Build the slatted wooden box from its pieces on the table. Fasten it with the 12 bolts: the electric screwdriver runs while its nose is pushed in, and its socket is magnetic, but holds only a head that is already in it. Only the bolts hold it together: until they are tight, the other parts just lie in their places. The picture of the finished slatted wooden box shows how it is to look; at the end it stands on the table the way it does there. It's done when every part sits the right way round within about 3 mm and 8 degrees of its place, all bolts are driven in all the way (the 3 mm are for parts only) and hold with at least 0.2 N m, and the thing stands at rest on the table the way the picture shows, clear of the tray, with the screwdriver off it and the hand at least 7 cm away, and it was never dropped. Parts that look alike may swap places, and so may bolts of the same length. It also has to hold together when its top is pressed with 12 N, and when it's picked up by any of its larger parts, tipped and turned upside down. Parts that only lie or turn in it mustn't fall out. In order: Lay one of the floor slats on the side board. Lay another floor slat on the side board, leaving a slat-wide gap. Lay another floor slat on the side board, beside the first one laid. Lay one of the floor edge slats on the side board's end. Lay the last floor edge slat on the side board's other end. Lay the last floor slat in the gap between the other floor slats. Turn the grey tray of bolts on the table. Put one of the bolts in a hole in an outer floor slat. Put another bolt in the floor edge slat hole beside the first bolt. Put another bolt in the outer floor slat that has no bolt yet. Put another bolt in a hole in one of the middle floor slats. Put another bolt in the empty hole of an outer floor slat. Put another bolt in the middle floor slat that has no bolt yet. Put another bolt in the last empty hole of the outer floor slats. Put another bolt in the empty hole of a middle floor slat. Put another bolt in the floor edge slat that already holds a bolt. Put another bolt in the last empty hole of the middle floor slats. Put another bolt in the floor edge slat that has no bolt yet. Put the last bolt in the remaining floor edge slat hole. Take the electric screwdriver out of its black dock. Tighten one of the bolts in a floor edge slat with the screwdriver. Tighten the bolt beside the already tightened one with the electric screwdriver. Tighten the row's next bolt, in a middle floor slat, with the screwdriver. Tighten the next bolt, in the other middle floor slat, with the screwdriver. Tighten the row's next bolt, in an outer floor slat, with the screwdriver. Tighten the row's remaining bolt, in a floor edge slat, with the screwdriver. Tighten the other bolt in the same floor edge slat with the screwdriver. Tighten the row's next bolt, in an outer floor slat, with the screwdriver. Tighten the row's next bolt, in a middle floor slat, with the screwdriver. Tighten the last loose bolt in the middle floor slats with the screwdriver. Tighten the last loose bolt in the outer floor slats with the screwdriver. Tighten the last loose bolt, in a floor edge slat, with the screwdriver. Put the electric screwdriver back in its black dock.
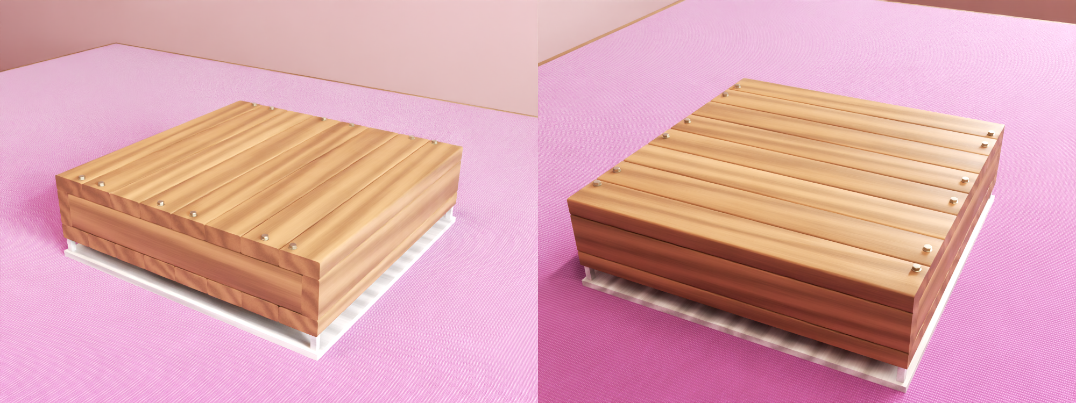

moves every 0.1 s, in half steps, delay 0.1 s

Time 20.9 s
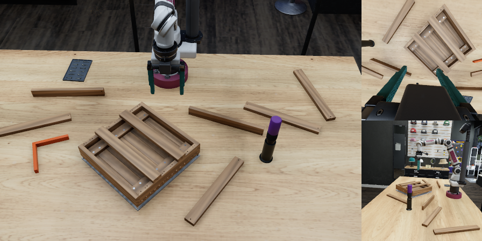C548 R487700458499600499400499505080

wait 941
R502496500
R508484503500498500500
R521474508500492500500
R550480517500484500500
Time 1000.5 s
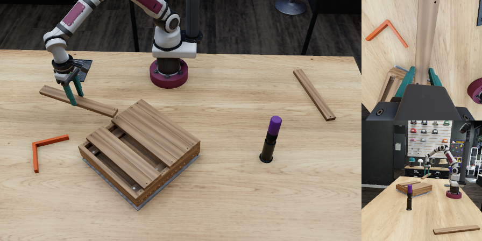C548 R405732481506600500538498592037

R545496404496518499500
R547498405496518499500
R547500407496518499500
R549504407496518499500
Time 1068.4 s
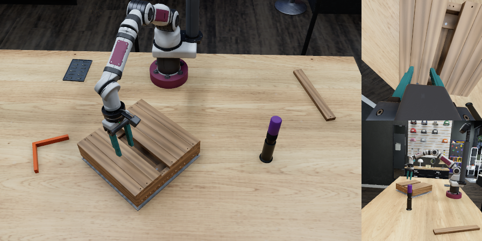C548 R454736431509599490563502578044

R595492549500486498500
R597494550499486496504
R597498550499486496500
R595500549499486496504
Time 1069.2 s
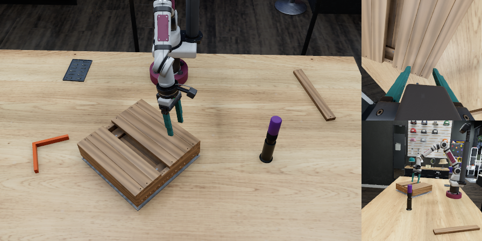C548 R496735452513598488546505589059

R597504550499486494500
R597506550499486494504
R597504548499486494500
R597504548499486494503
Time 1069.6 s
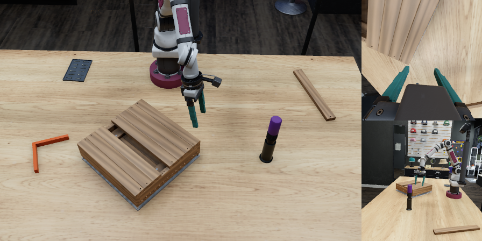C548 R516735463517598488537505593067

R597506550499486494500
R595506549501486494504
R597506550501486494500
R599508548501486494504
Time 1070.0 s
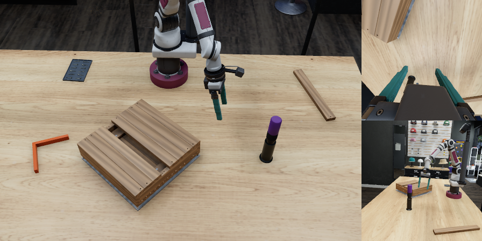C548 R537737473521597489527505596074

R599510548501486494500
R599510548501486492500
R599510550501486492500
R599510550501486492500
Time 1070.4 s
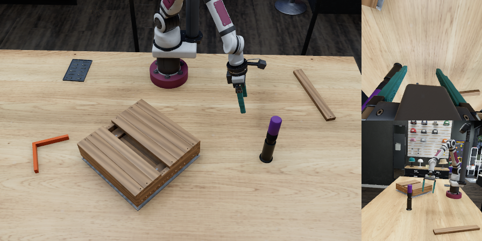C548 R558739484524597491518505598078

R599512550501486492500
R599514550501488492500
R599514550501488492500
R599514550501486492500
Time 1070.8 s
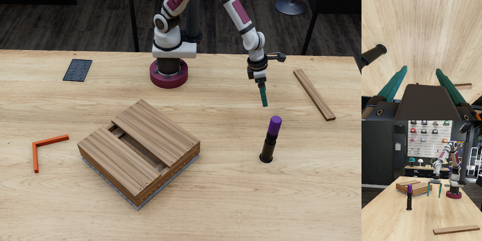C548 R579741494528596494508504600078

R597514550501486492500
R597514550501486492500
R597516550503486492500
R597518550503488492500
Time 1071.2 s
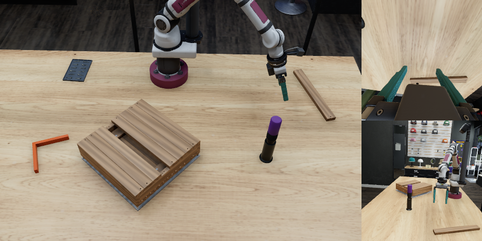C548 R599744505532595497498504600078

R595520547503488492500
R597520548503486492500
R595522547503486494500
R593526547503488494500
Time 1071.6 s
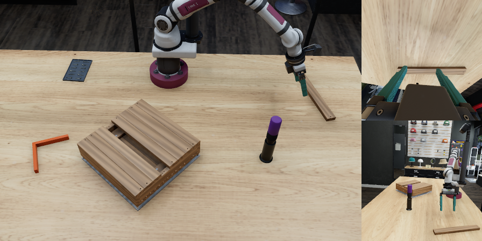C548 R620748515535594502489502599078

R595530547503488492500
R586534542503488492500
R573538535503490492500
R554538526501494494500
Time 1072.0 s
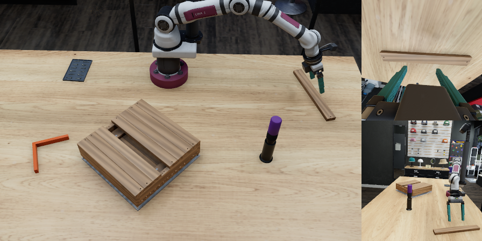C548 R639755525537593508480500598078

R532534516501496496500
R517524507501498496500
hold
hold
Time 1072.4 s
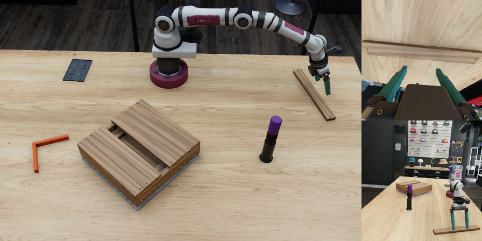C548 R646761529538592510477499597078

hold
hold
R500500500
hold
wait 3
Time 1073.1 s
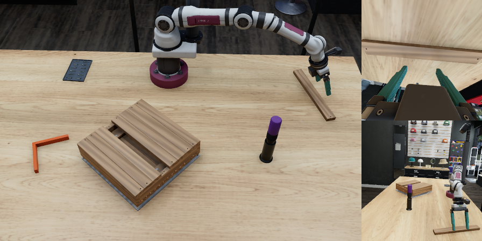C548 R647762529539592510477500597078

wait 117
R500506500
R500514500
R500522500
R498526500
R498524500
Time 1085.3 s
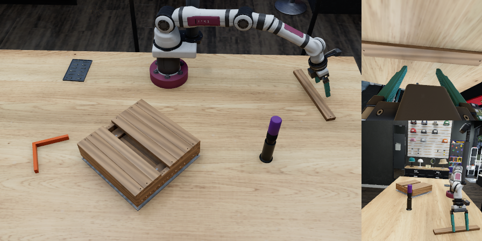C548 R647764529539592510477500597078

R496516499
R496508499
R494504499
R492502499
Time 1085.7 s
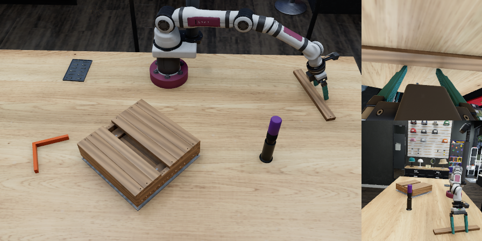C548 R646768529539592510477500597078

R490500498500500502500
R483500495499500508500
R473502493498500514500
R461504491495500519500
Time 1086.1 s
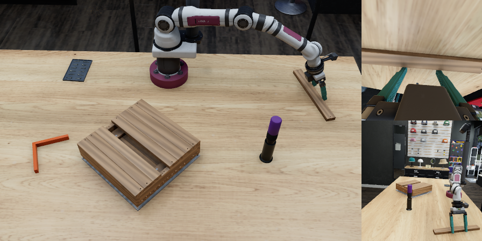C548 R644768528537592509477500597078

R455504490494500523500
R455502490496500524500
R459502491496500522500
R467502492495500517500
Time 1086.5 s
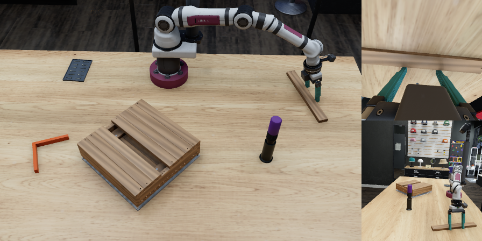C548 R635769526523597506477499597078

R475502494496500513500
R486500498499500508500
R494500499
hold
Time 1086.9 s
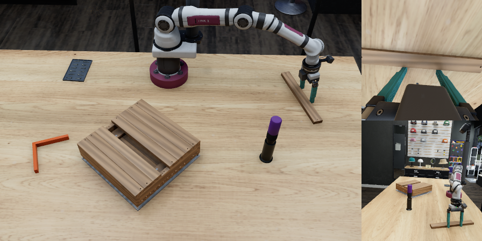C548 R630769525514599503477500597078

hold
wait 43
R500498500
R504486501
R506472503500496500500
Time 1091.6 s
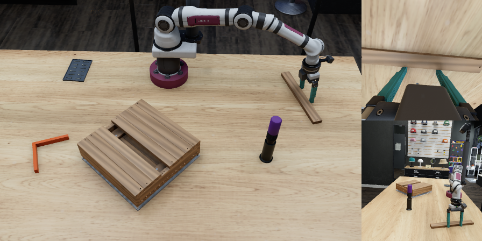C548 R630768525513599504477500597078

R502466502498482502500
R498470500495466503493
R494478497493452503500
R490486496493444503484
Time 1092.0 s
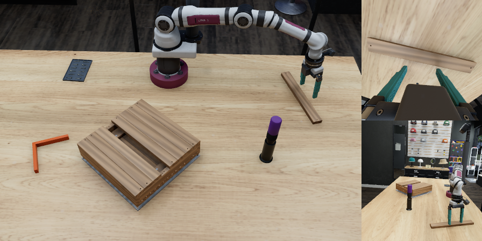C548 R630762525511599503460502592078

R488490498493440503500
R488494498493438503491
R489494496493438505500
R489494496493440505497
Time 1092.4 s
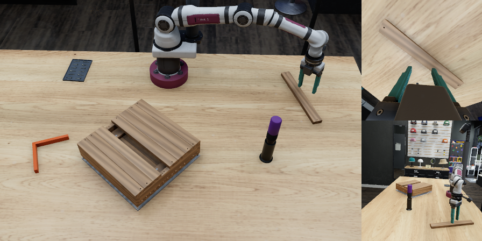C548 R628760524508600502424505564053

R488496498495440503500
R488498498495440503500
R489500496495440505500
R488502498497440506500
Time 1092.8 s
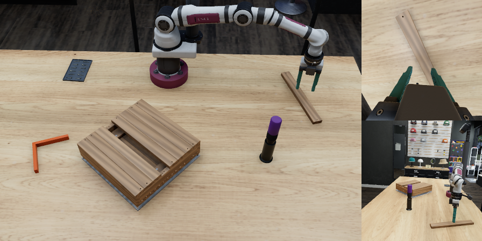C548 R625759524504600501403504524050

R488504498497444506500
R490504496497450504500
R494508497499464504500
R496510499500478502500
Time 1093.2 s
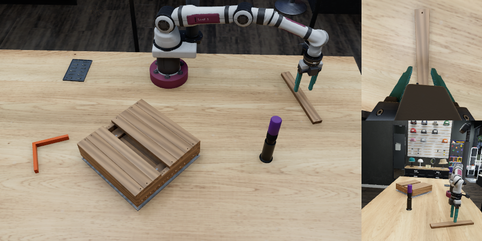C548 R623760523501600500401501484050

R496508499500488500500
R498502500500496500500
R500500500
hold
